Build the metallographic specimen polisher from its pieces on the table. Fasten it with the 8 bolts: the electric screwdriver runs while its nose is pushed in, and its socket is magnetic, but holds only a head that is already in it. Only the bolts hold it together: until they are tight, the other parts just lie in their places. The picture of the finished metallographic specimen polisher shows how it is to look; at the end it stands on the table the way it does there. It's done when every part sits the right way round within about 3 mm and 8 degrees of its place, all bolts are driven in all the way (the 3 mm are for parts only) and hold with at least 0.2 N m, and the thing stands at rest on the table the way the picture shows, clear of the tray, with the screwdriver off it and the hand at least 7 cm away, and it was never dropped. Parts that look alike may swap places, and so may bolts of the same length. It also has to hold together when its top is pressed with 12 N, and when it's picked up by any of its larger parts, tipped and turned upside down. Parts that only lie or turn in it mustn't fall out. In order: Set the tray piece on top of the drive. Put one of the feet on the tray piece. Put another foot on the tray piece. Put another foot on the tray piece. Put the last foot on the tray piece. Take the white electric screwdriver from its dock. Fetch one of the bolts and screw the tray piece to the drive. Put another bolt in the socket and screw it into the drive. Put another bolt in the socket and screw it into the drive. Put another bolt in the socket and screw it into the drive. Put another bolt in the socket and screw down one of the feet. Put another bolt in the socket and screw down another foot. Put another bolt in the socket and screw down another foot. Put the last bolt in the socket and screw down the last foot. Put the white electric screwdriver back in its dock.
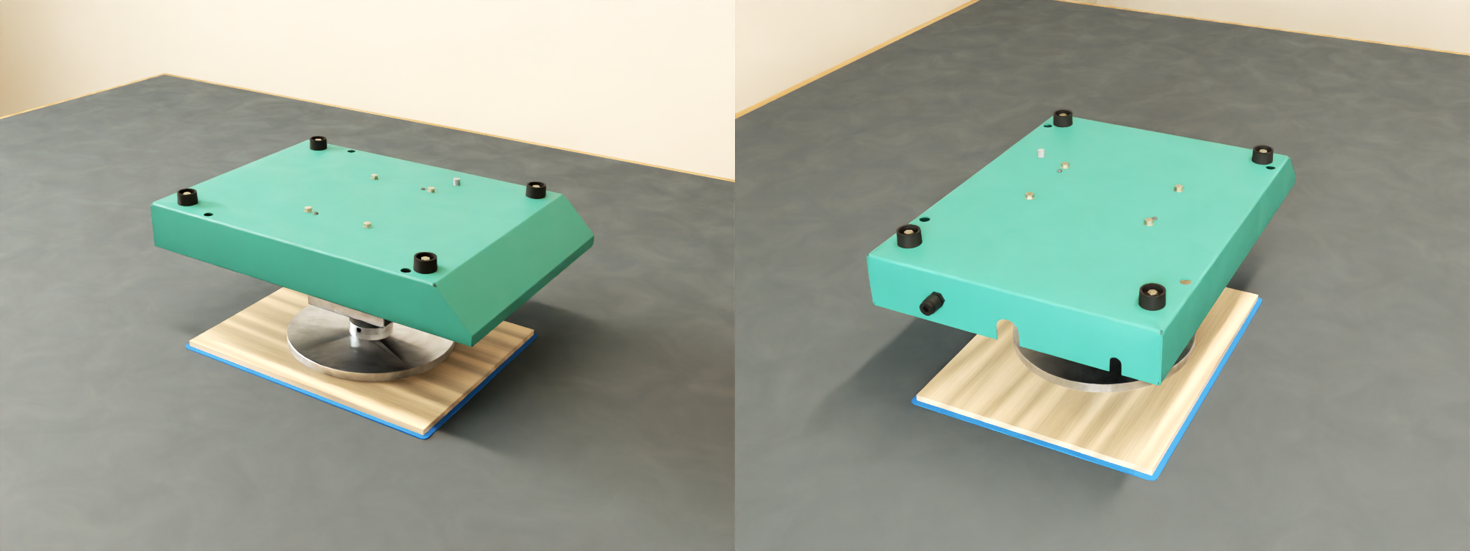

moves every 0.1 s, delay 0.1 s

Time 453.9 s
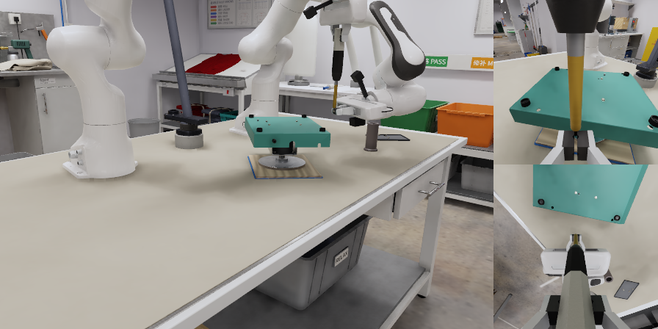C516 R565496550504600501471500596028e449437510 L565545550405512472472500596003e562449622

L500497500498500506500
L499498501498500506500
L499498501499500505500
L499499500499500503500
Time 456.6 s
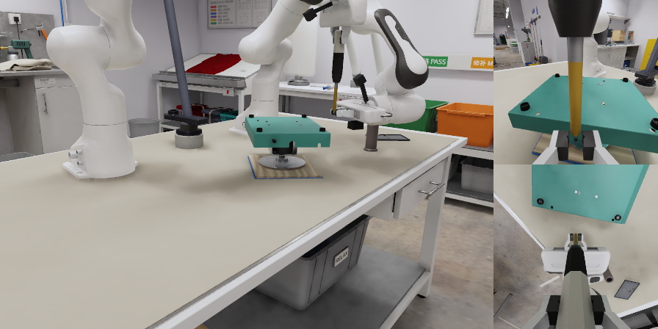C516 R565497550505600501471500596028e449437510 L565546550404502472472500596013e565453621

L519507506
L525504508500500500497
R496499505 L528499512497500497500
R491499513 L526497516493501494500e503499505
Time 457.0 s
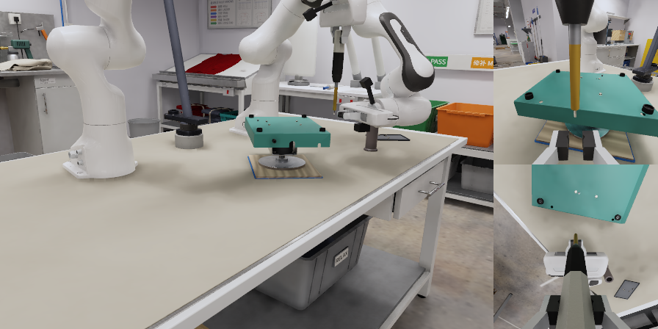C516 R565497550505600501471500596028e449437510 L570548552404502472472500596013e569457621

R485497523 L522494519490501490500
R479496531 L517492520489502487500
R475496537 L515492521488502486500
R473498538e486490512 L514494522487503485500
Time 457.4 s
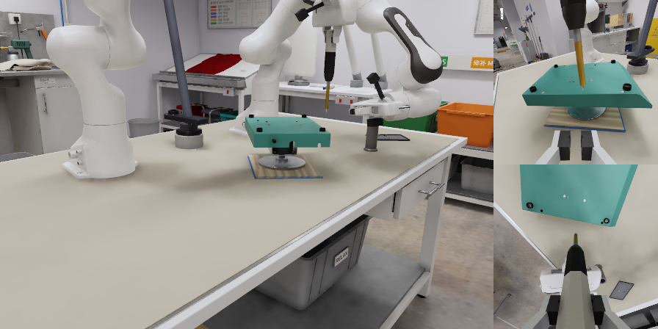C516 R559497559505600501472500596028e445434513 L581546560405511472474516595010e569454625

R475499534 L514496522487503485503
R479500530 L515496521488504486500
R487502521 L515497521489504486500
R494506510 L513498521488505486500
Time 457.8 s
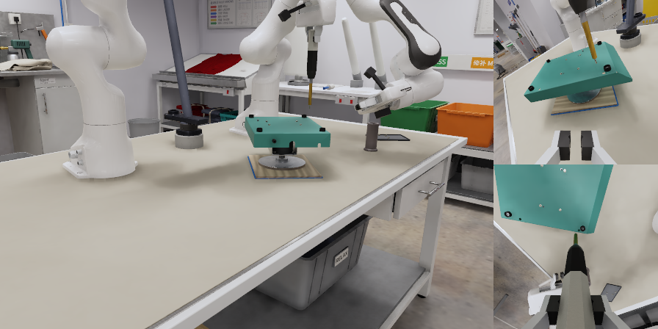C516 R549496573505600501472500596028e440430519 L587544569407526473484539591010e566447630

R499506502 L513499521488506486497
R500505500 L514501522489506486500
R500503500 L515500522489507486500
L514500522489507486500
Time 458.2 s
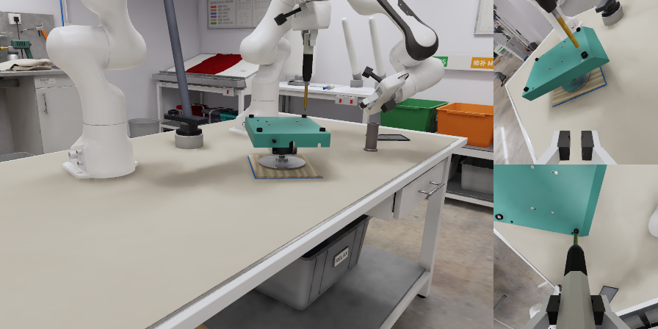C516 R547499576505600501472500596028e440430519 L592543577411538474498554584011e563442635

R500500500 L514501521490508486500
L515502522490508486500
L515503522490509486500
L515503522490509486503
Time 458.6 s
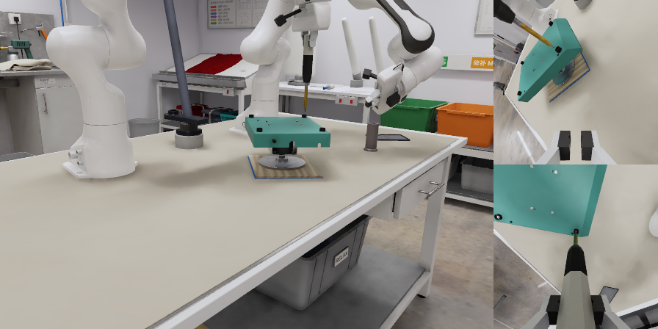C516 R547500576505600501471500596028e440430519 L599544587419553476522567571010e560438639

L514505521491509486500
L515505521491510486497
L515506521492511487500
L515506521492511487500
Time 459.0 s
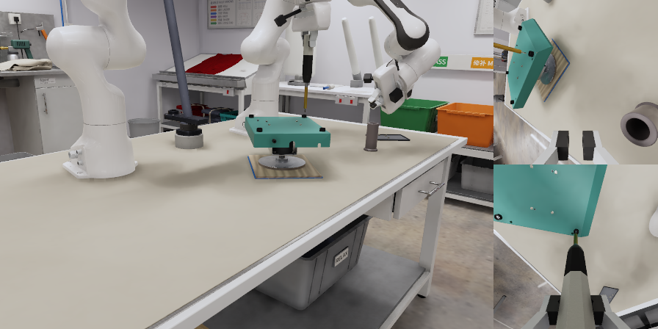C516 R547500576505600501471500596028e440430519 L605546597428565478545569556010e558435643

L515508521492511487500
L516507521492511486500
L515507521493512487500
L515508522494512487500
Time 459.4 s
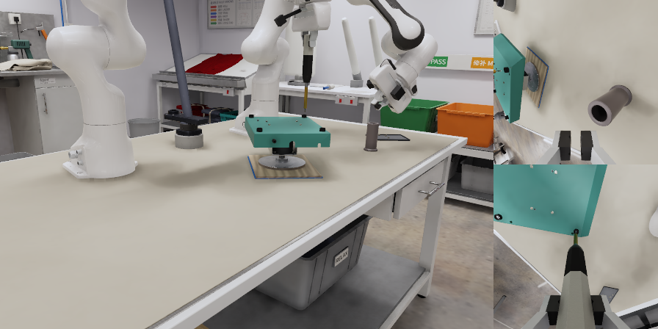C516 R547500576505600501471500596028e440430519 L612549605438576480566564539009e556433646

L515509522495513487500
L515509522495513487500
L514509521495513488500
L514510522495514488500
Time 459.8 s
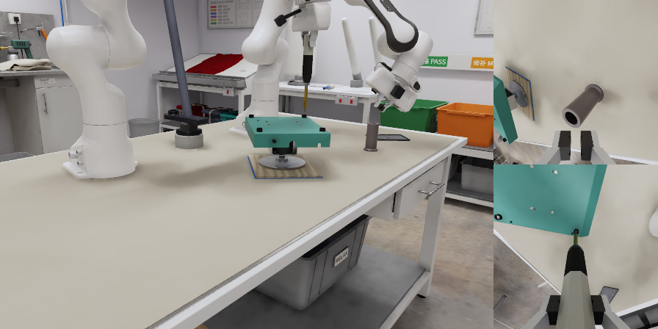C516 R547500576505600501471500596028e440430519 L617552614448584483581555521009e555432649

L514511522496514488500
L514511522497514488500
L514512521497514488500
L514513520497515488500
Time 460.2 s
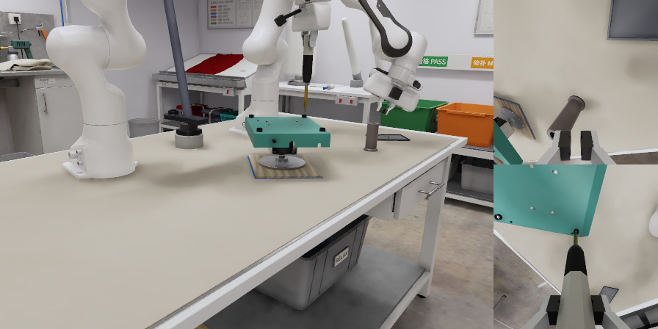C516 R547500576505600501471500596028e440430519 L624557624462592487592538497009e555432651

L515514521498515488500
L515514522499515488500
L515516522499515488500
L515517522500515489500
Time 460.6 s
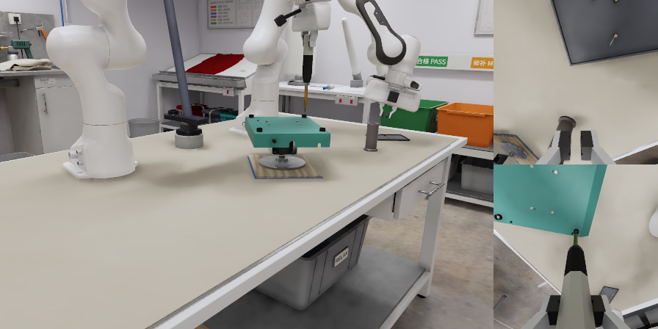C516 R547500576505600501471500596028e440430519 L630562633476597491594521475009e557432652

L515518521500515489500
L515518521500515489500
L512520519501513490500
L510520515501510492500
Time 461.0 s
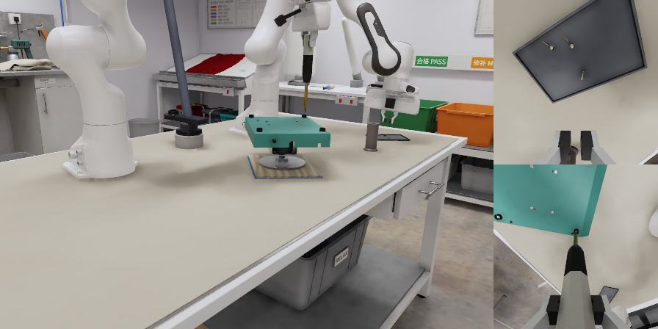C516 R547500576505600501471500596028e440430519 L637570642490599494588506453009e561435652

L505518509500506495500
L502515504500502498500
L500511500e507507494
L500509500
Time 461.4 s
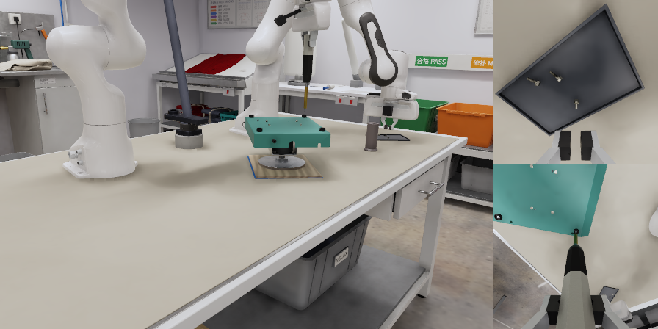C516 R547500576505600501471500596028e440430519 L640577647497600495583500444009e567439652

L500505500
L500503499
L500501499
hold
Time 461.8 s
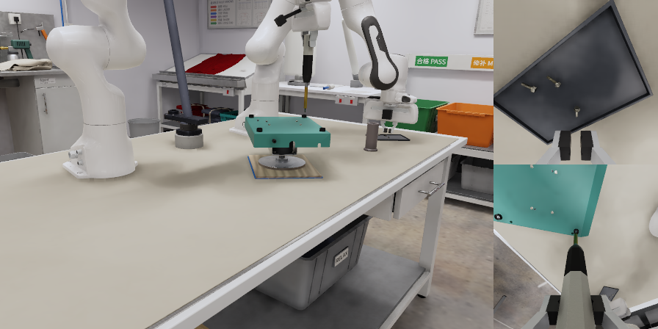C516 R547500576505600501471500596028e440430519 L639579647497600495583500445009e568440651

hold
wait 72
R500500500 L502503503500501500505
R499503500 L506507508
R499505500 L507511510
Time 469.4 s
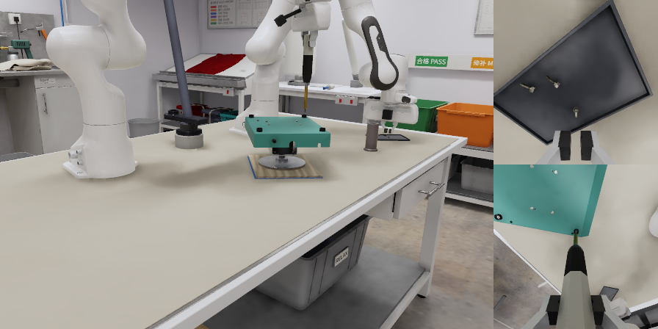C516 R547500576505600501471500596028e440430519 L640580647497600495583500444014e569440651

R499505500 L505511508500500500497
R500503501 L503509504
R500502501 L501506502
R500502500 L500503500
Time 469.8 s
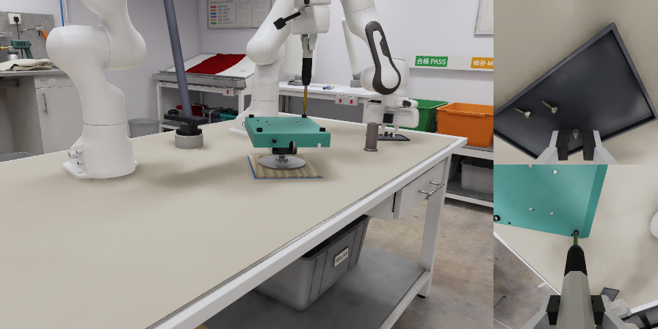C516 R547502576505600501471500596028e440430519 L642584650497600496583500444011e573444652

L500502499
R500501500
R500500501
R500500501 L500500500500500500497
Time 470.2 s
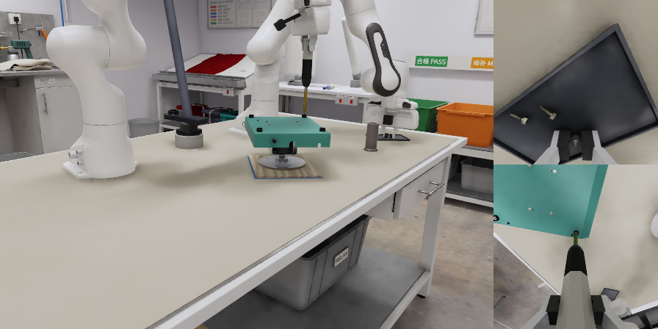C516 R547503576505600501471500596028e440430519 L642585650497600496583500444011e574444651

R499501500 L500500500
R499501500 L500500500500500500497
hold
R500502501
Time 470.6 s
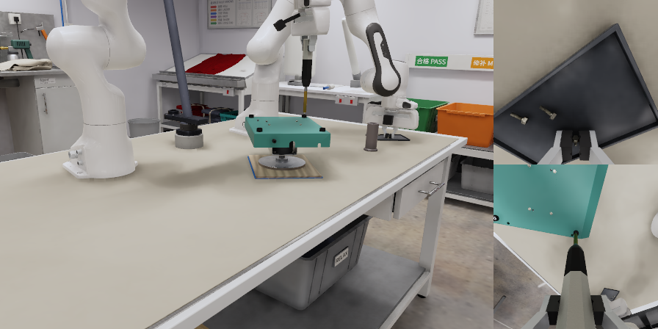C516 R547503576505600501471500596028e440430519 L642585650497600496583500444006e574444651

R500503500
hold
hold
hold
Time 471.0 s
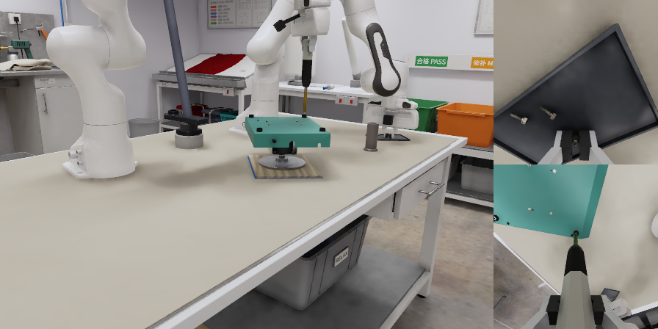C516 R547503576505600501471501596028e440430519 L642585650497600496583500444006e574444651

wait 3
L500500502
L501500505
L501499506500500500505
hold
L500500501
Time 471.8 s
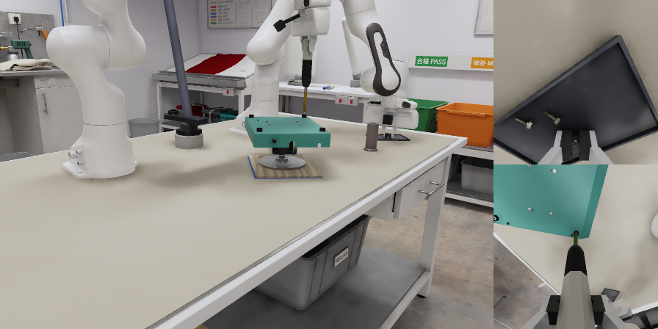C516 R547503576505600501472501596028e440430519 L642585652497600496583500444008e574444652

hold
hold
hold
L499496499
L497489497
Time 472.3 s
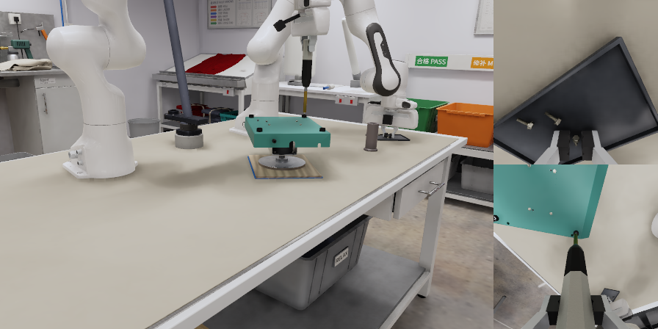C516 R547503576505600501471501596028e440430519 L642585652497600496583500444011e574444652

L496486495500500500497
L496490493500500500507
L496496493
L497498495
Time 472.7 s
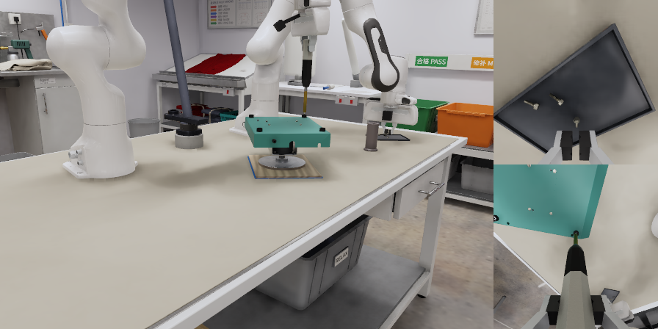C516 R547503576505600501472501596028e440430519 L641581650497600495583500444006e570441652

L498498498
hold
L500499499
hold
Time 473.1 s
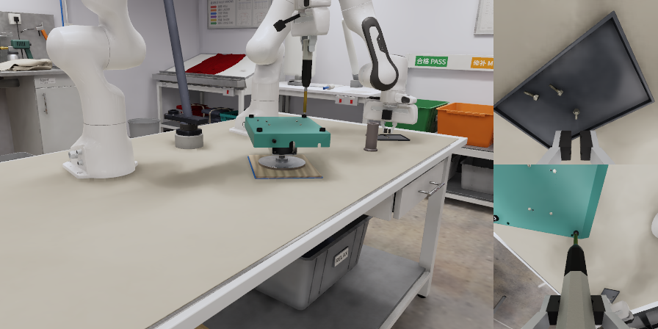C516 R547503576505600501471501596028e440430519 L640580649497600496583500444008e569441652

hold
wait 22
L500501500
R500498500 L500505500500501500500
R500495499 L500509500
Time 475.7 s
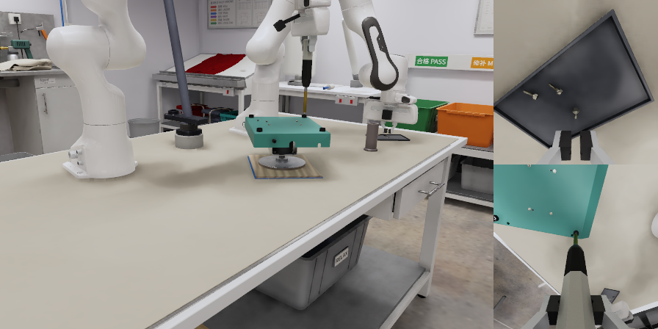C516 R547503576505600501472501596028e440430519 L640580648497600495583500444008e569441652

R501493499 L499511500
R501492500 L499509500
R501494500 L500506500
R500496500 L501504500
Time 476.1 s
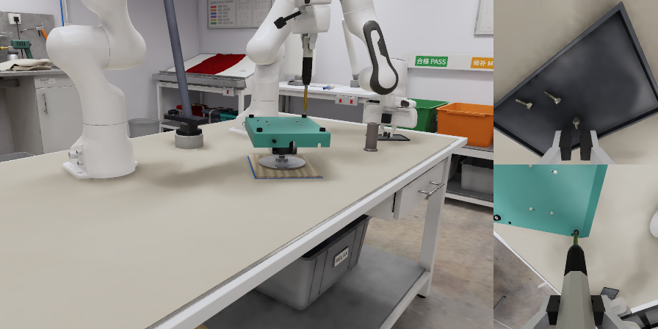C516 R547501576505600501472500596028e440430519 L640584648497600496582500443008e572443651

hold
hold
hold
L500500500
hold
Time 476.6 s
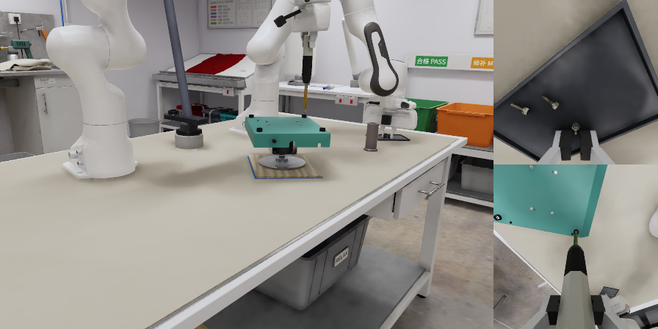C516 R547500576505600501471500596028e440430519 L640585648497600496582500443008e573444651

hold
hold
hold
hold
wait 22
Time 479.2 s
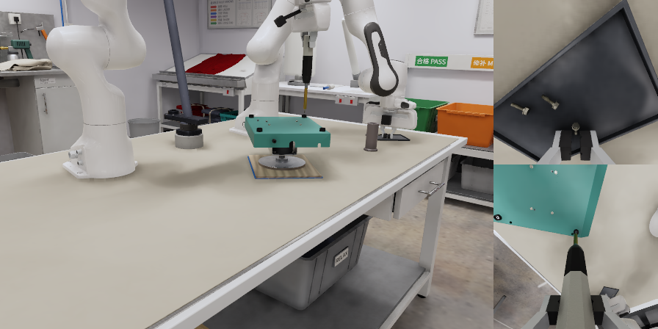C516 R547500576505600501471500596028e440430519 L640585648497600496582500443008e573444651

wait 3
R500500500 L500500500500500500497
R500504501
R500507501
R500505501
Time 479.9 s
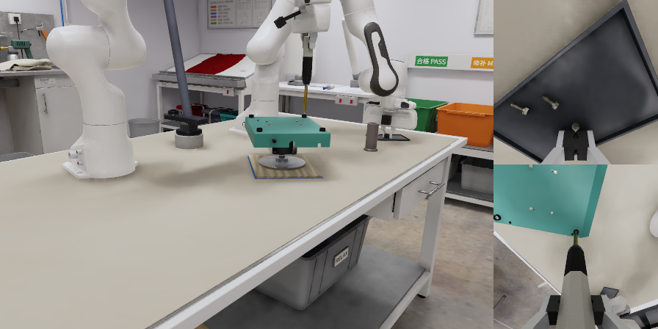C516 R547501576505600501471500596028e440430519 L640585648497600496582500443003e573444651

R500502500
R499501500
hold
hold
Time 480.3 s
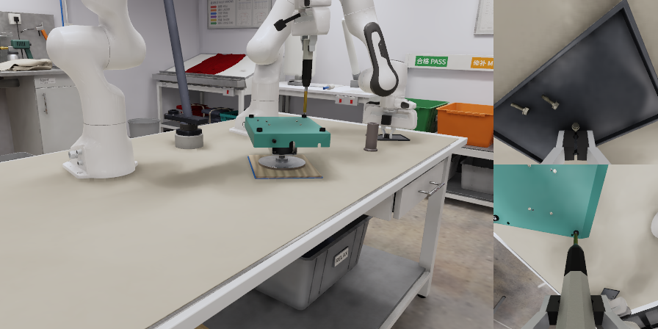C516 R547503576505600501471500596028e440430519 L640585648497600496582500443003e573444651

R500500501
R499501500
L500497500
L499487499500499500500
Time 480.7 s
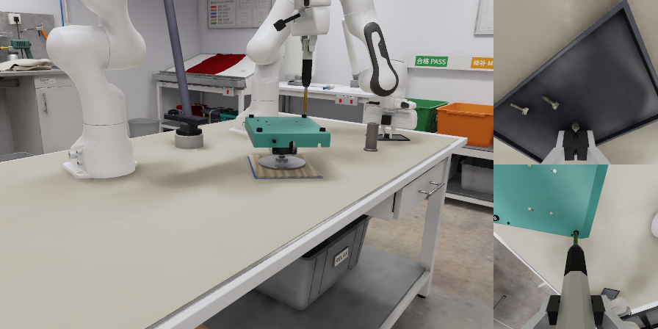C516 R547503576505600501471501596028e440430519 L640585648497600496582500443002e573444651

R500502500 L499480497500496501500
L497481492501491504500
R500502500 L494488487501486506500
L494490484501483506500
